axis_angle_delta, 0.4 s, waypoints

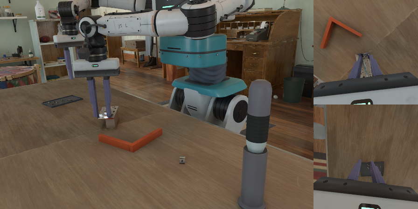R 469 -240 121, 0 0 -100, 100 0 0, 35. L 516 97 56, 0 0 -100, 81 -58 0, 29. Base. Camera 829 835 323, -55 -78 -30, -81 59 -5

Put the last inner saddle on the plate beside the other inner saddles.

right position: 0.0 0.0 0.0
left position: 0.0 0.0 1.1; rotation: -0.96 0.21 0.20 0.1; gripper: 2.9
base: 0.0 0.0 0.0
